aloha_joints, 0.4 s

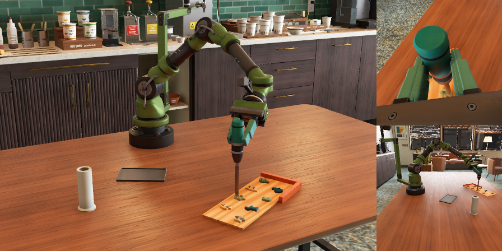R joints 2 43 -36 85 -60 56 -92, 413 -389 182, -14 -84 -53, -99 17 -1, 33. Camera 664 -1599 605, -29 91 -30, 95 31 0
[0.027, 0.755, -0.623, 1.477, -1.042, 0.978, -1.607, 0.35]

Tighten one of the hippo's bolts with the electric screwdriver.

[0.028, 0.760, -0.619, 1.483, -1.039, 0.976, -1.606, 0.00]
